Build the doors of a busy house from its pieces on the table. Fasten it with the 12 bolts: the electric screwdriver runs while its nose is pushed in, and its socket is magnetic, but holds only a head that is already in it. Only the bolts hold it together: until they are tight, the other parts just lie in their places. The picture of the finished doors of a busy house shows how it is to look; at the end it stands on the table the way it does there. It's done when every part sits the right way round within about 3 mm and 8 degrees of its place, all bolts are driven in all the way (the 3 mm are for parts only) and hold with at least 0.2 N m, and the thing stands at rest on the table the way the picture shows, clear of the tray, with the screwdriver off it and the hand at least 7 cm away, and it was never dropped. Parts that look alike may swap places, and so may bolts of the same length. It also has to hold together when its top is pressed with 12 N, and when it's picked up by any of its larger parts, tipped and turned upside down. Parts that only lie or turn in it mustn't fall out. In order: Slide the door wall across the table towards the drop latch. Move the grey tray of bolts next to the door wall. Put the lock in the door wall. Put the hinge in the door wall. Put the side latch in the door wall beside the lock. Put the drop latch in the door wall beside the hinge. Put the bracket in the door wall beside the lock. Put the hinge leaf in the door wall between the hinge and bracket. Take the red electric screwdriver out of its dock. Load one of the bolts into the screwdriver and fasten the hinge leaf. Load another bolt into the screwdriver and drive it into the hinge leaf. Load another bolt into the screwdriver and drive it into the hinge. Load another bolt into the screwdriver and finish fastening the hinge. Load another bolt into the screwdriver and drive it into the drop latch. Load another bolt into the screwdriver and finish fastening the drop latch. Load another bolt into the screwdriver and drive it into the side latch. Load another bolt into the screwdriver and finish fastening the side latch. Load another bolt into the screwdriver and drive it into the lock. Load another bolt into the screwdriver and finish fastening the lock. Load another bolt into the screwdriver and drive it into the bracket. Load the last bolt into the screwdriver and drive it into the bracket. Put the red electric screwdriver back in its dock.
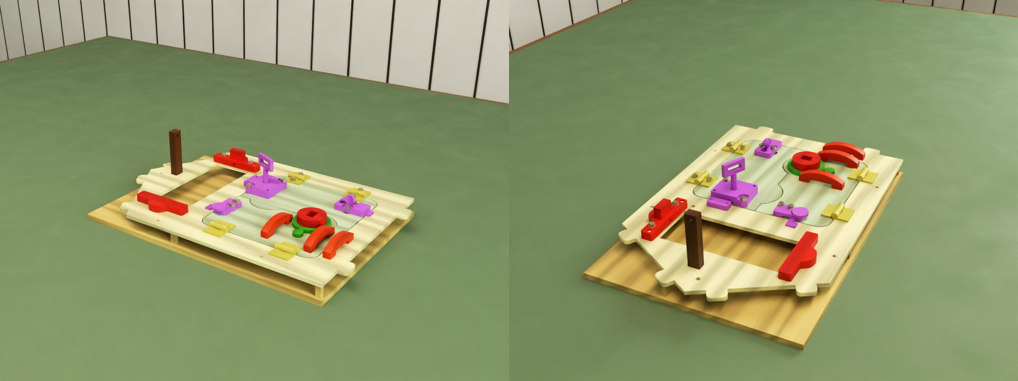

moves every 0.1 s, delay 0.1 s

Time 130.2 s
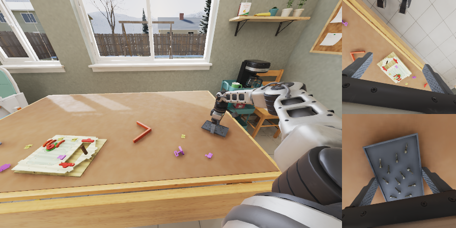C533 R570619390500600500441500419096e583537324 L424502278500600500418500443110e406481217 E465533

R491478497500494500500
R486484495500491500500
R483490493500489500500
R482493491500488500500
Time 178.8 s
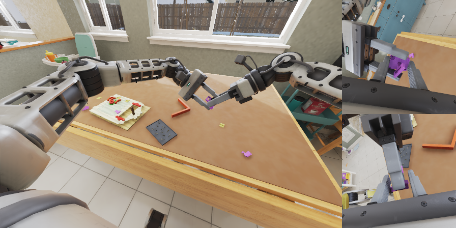C542 R536564335425565514544533583039e607534263 L540564334574541446448585493039e440535323 E520542

R515487498
R512489498
R510490499
R506494499
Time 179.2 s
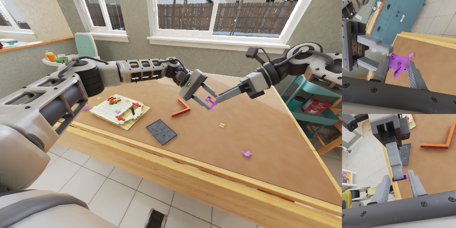C542 R542559335425565514544533583039e609532261 L540564334574541446448585493039e440535323 E520542

R502498500
hold
hold
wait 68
R504499497500500498500 L495501502499499501500
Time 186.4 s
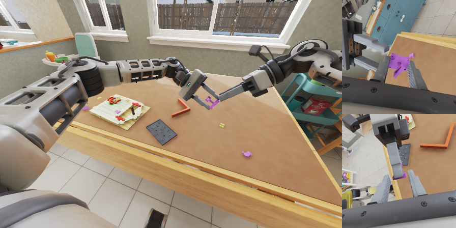C542 R543558335425565514544533583039e610532260 L540564334574541446448585493039e440535323 E520542

R513498490499499493500 L485504506499497505500e490492499
R522497483498499487500 L473508510499495510500
R531497477497499482500 L463511514499493514500
R537497473496498479500 L457514516498491516500
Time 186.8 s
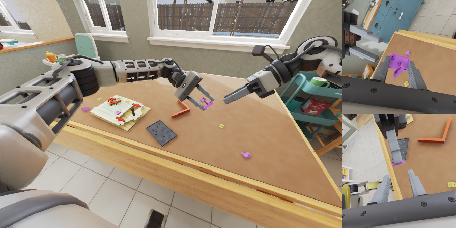C542 R548559331432572512546530583039e612529257 L534568336573546448442581489039e435534323 E520542

R541494472497498477500 L455514517498490516500
R542493471497498477500 L455515517498490517500e479487493
R542493471496498477500 L455515519498491517500
R540492471496498477500e504481483 L455514519498491517500
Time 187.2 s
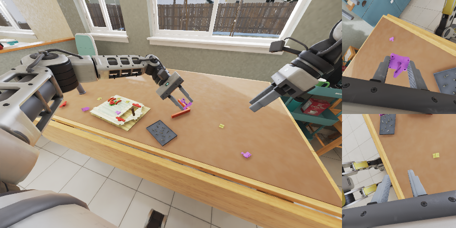C542 R565556319459591507552517584039e616520249 L515573344567561457427564477039e424528320 E520542

R538490472496498477500 L454514518498490517500
R535492474496498480500 L453515516498490517500e488490494
R529494480497499484500 L453515517499490516500
R520496486498499489500 L454514518500490516500
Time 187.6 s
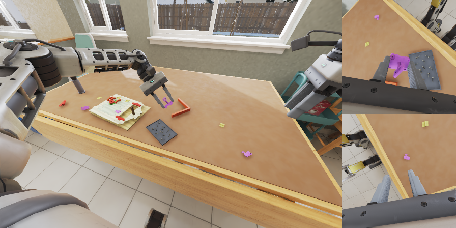C542 R584551305492600501554503584039e618512241 L492579352553577465417541462039e417523316 E520542

R510498493499499494500 L454513519500489515500
L454513518501488514500
L454513517502487514500e489495493
L454513517503487513500
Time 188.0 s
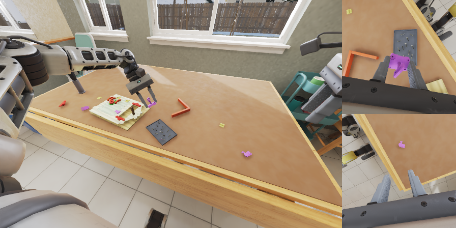C542 R588550303500600500553500585039e619511240 L474584359542586472417525450039e413522314 E520542

L453513518504486513500
L453513518504486513500
L453512518504486512500
L454512518504486512500e491506496
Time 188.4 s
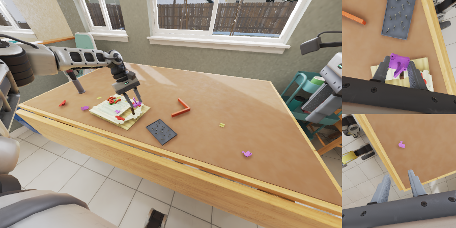C542 R587550303500600500553500585039e619511240 L453590367529594484426512434039e408521311 E520542

L453512518504485513500
L454514517504486513500
L455514516504487512500
L459515514504488511500
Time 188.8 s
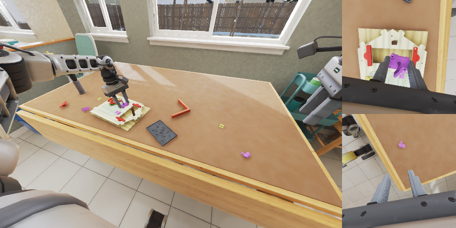C542 R587552303500600500553500585039e619512240 L433597375514599494441504420039e406525310 E520542

L466518512503490509500e501514501
L477520509502493506500
L489520504501496503500
L498516501
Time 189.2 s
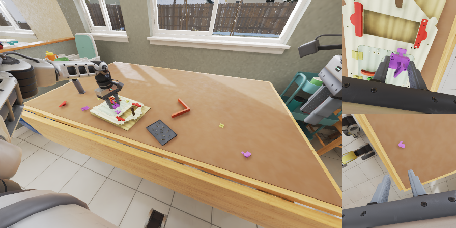C542 R587551303500600500553500585039e619511240 L418605380501600500454500411039e407530312 E520542

hold
L501502500
hold
hold
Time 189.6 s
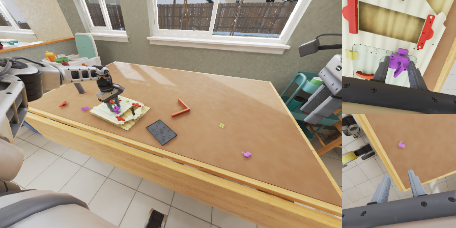C542 R587551303500600500553500585039e619511240 L418608380500600500454500411039e407531312 E520542

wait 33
L500502501
L501504501
L502505501
L501505501500499500500
L500505501
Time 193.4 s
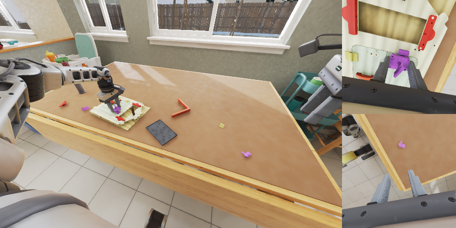C542 R587551303500600500553500585039e619511240 L418610380500600500454500411039e408532312 E520542

L500504501
L501502500
L500501499
L499501498
